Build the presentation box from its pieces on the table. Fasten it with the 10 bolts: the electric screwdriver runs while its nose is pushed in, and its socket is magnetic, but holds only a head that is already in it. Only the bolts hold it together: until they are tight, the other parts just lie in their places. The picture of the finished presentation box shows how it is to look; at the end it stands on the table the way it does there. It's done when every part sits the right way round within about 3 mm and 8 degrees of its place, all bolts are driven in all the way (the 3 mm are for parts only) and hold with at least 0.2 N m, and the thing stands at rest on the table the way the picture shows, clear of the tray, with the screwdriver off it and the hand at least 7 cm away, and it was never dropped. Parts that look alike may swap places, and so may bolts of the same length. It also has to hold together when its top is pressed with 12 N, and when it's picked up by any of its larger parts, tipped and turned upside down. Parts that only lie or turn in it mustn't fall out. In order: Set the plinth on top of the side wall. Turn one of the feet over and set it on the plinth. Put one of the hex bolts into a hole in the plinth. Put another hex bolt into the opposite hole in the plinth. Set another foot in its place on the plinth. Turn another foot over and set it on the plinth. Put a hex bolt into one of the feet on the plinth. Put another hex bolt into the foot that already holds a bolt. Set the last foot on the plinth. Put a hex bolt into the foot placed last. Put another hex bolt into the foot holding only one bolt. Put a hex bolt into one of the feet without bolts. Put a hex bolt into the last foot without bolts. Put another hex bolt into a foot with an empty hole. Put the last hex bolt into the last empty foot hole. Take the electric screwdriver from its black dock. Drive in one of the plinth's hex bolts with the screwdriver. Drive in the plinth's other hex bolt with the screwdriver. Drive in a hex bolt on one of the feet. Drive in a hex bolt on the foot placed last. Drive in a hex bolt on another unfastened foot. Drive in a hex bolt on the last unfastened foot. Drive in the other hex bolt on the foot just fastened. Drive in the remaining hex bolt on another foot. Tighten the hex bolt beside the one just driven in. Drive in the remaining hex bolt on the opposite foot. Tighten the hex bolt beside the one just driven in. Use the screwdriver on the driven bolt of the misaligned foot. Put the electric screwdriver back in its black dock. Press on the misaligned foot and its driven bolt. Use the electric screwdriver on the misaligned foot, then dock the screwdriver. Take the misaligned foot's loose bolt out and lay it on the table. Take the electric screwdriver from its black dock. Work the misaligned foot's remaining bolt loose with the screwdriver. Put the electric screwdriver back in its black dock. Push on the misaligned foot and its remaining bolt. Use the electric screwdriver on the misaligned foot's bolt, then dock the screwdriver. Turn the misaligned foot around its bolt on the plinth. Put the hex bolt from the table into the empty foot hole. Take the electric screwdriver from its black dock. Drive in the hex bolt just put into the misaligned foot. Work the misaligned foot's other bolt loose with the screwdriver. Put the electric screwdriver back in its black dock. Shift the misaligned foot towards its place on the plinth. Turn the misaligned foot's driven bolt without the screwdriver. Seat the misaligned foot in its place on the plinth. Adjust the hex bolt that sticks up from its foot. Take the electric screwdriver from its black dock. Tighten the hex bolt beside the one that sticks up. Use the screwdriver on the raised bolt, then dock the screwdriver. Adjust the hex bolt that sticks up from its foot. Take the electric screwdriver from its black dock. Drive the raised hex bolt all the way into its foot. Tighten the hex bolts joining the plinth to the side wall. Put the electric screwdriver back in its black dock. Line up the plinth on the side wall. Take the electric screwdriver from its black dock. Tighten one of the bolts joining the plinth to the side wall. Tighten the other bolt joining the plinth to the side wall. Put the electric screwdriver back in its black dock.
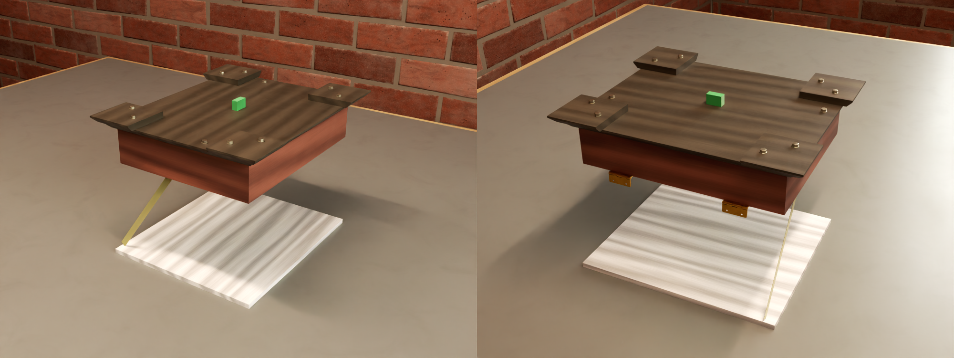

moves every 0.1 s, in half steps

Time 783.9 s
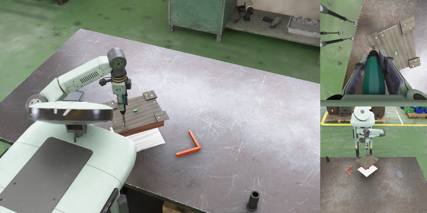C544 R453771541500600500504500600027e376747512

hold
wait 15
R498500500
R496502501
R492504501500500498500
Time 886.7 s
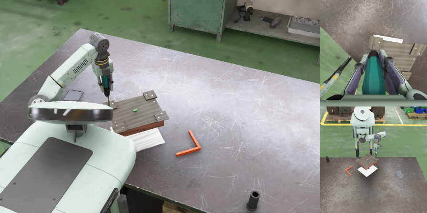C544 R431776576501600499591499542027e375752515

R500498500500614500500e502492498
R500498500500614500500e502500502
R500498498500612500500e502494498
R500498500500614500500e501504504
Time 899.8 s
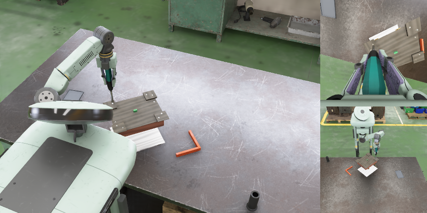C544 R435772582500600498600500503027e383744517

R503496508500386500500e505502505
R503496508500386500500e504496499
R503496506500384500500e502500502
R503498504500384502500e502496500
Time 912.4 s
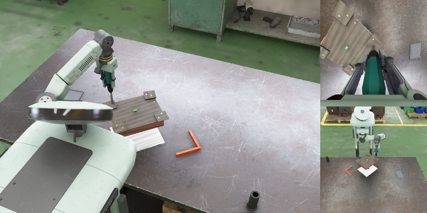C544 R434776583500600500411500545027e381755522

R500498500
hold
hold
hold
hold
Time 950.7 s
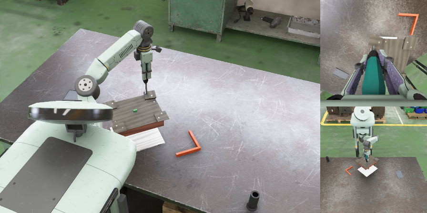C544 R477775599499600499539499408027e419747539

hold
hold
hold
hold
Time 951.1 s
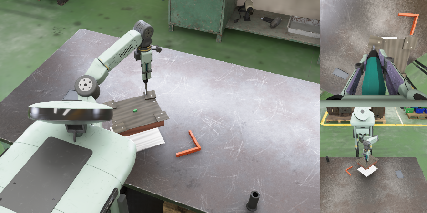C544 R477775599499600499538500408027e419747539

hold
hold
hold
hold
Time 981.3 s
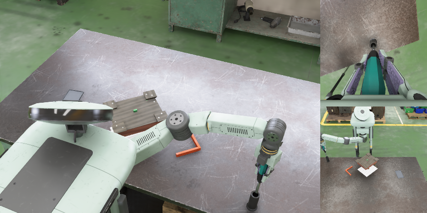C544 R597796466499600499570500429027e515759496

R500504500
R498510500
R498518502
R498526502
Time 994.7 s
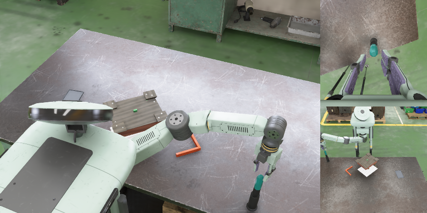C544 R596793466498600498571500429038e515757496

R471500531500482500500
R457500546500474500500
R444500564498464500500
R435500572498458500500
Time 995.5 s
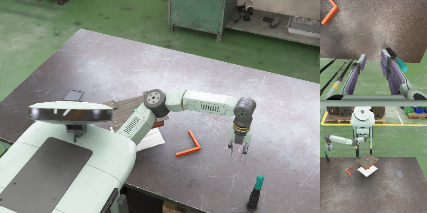C544 R573793492500600496596498472039e491754525

R428502579498454502500
R428502579498454502500e419500548
R428502579496454503500
R426504580496454503500
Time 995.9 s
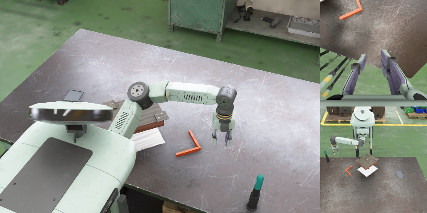C544 R559794508501600494600499505039e473754536

R426502580496454503500
R428502579497454505500
R429504581497454505500
R429506583497454505500
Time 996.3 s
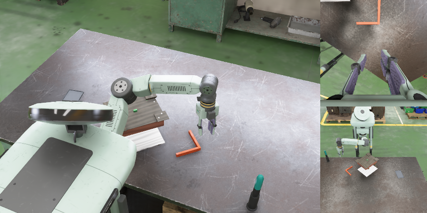C544 R544794525502600493593501537039e455753542

R430504579496456503500
R427504582497454505500e424504509
R427504582497454505500
R430504579497454505500
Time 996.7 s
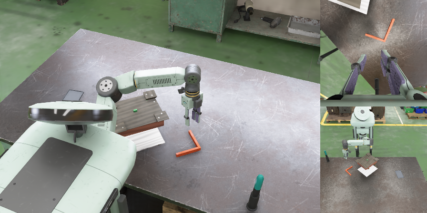C544 R529795542502600490576504565039e439753544

R430502579499454504500
R428502579499454504500
R428504579497454505500
R428506577496454503500e451508496
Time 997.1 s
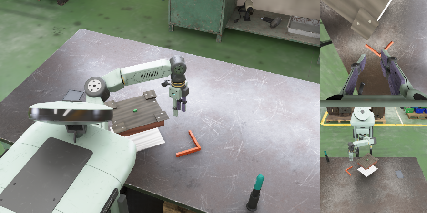C544 R515796559503599489550508586039e427753543

R430506577497456505500
R426504580497454505500
R430502577497454505500
R426502580497454505500
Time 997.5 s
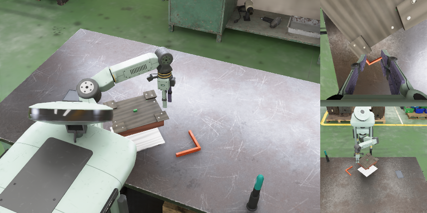C544 R500797575504599487519512597039e419754542

R428502577497456505500
R428504579497456507500
R430504577497456507500
R434506574497458505500
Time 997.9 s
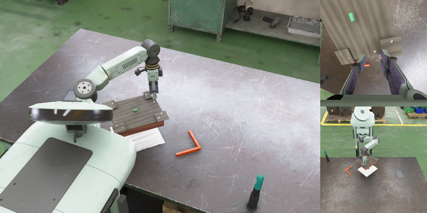C544 R485797591505599486488515598039e416754541

R442506565497462505500
R456508548499472504500
R473508531501482504500
R487506517500492502500
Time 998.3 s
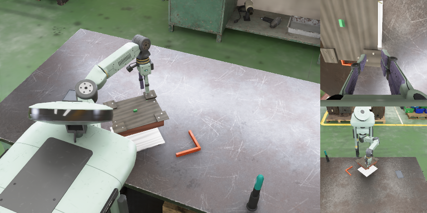C544 R476799601505599485467516593039e416756542

R495504507500496500500
hold
hold
hold
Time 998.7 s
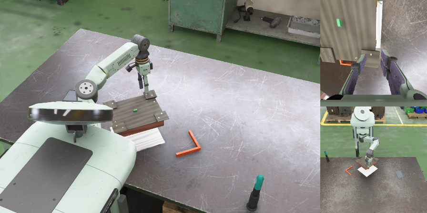C544 R475799603506599485465516592039e416756542

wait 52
R500502500
R500506500
R500512500
R500518500
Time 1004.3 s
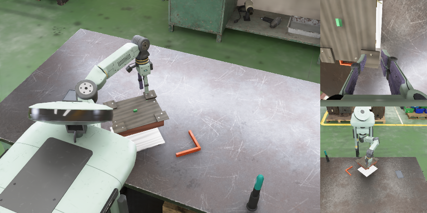C544 R475800603506599485465516592039e416756542

R502518500
R502516500
R500512500
R500508500
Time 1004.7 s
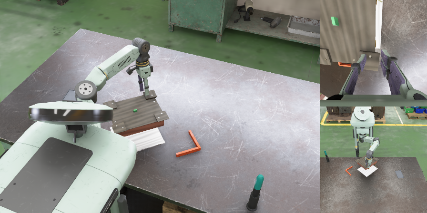C544 R475804603506599485465516592039e415758542

R500504500
R500504500
R500504500
R500504500
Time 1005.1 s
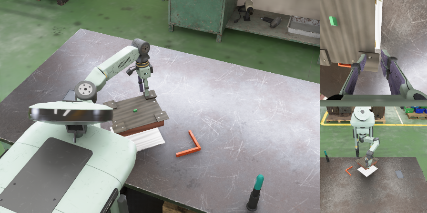C544 R475805603506599485465516592039e415758543

hold
hold
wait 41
R500502500
hold
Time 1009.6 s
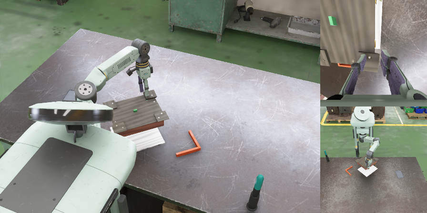C544 R475805603506599485465516592039e415758543

hold
R500500500500500500493
hold
hold
hold
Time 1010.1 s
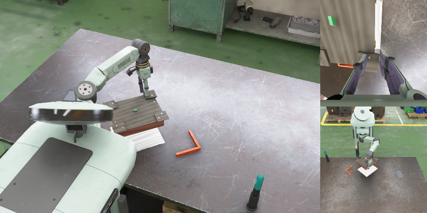C544 R475805603506599485465516592032e415758543

R500500500500500500495
hold
hold
hold
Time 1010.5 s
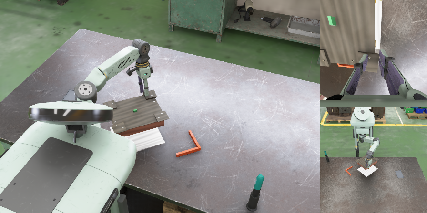C544 R475805603506599485465516592030e415758543

R500500500500500500493
hold
hold
hold
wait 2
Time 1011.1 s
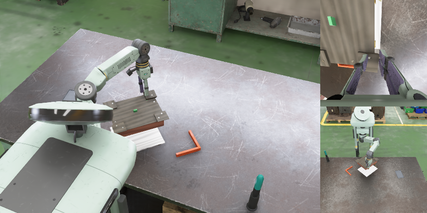C544 R475805603506599485465516592029e415758543

hold
hold
hold
hold
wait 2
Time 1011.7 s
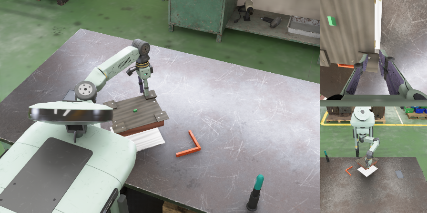C544 R475805603505599485465516592029e415758543

hold
hold
hold
hold
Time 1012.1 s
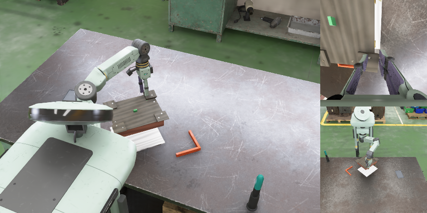C544 R475805603506599485465516592029e415758543

hold
hold
hold
hold
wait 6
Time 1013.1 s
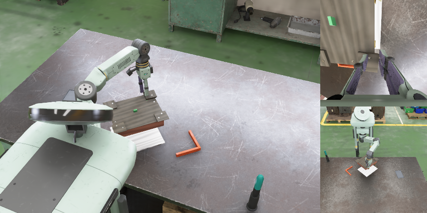C544 R475805603506599485465516592029e415758543

hold
hold
hold
hold
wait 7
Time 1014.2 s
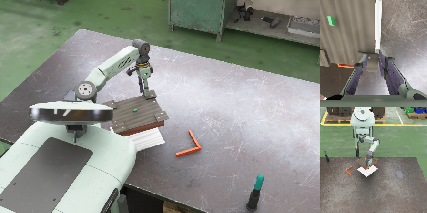C544 R475805603506599485465516592029e415758543

hold
hold
hold
hold
hold
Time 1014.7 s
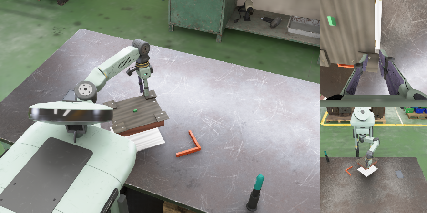C544 R475805603506599485465516592029e415758543

hold
hold
hold
hold
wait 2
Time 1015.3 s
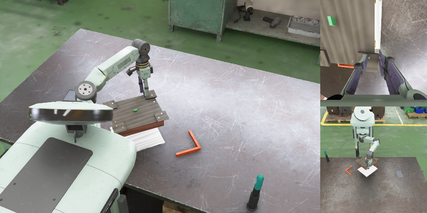C544 R475805603506599485465516592029e415758543

hold
hold
R500500500500500500489
hold
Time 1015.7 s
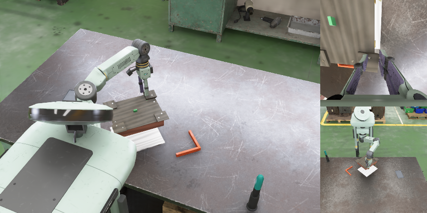C544 R475805603505599485465516593029e415758543

hold
hold
hold
hold
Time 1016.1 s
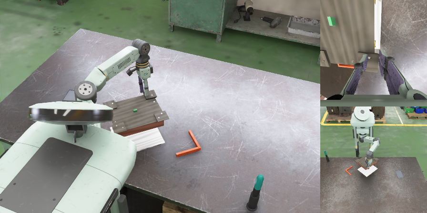C544 R475805603505599485466516593029e415758543

hold
hold
hold
hold
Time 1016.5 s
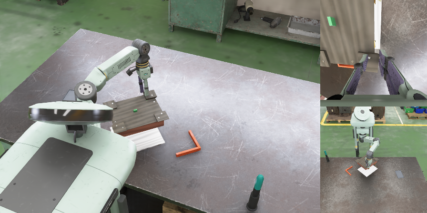C544 R475805603505599485466516593029e415758543

hold
hold
hold
hold
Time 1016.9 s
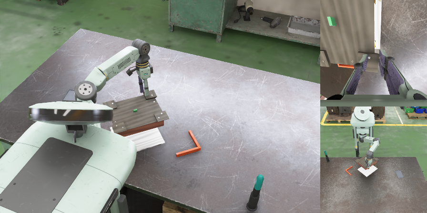C544 R475805603505599485466516593029e415758543

hold
hold
hold
hold
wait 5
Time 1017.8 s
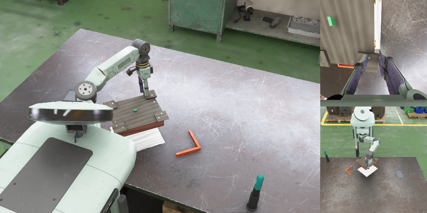C544 R475805603505599485466516593029e415758543

hold
hold
hold
hold
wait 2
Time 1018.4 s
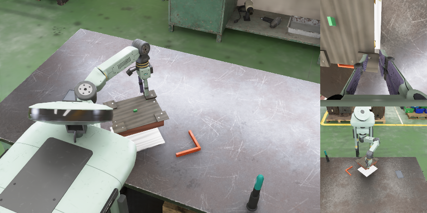C544 R475805603505599485466516593029e415758543

hold
hold
hold
hold
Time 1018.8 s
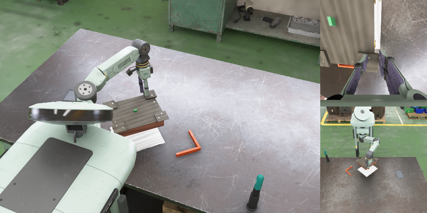C544 R475805603505599485466516593029e415758543

hold
hold
hold
hold
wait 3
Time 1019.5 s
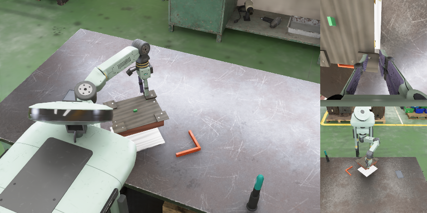C544 R475805603505599485466516593029e415758543

hold
hold
hold
hold
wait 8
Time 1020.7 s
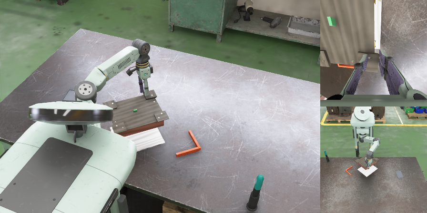C544 R475805603505599485466516593029e415758543

hold
hold
hold
hold
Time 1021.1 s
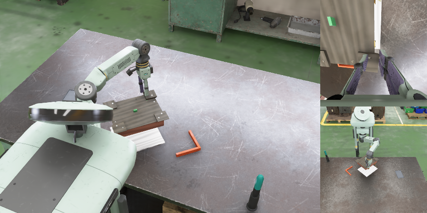C544 R475805603505599485466516593029e415758543

hold
hold
hold
hold
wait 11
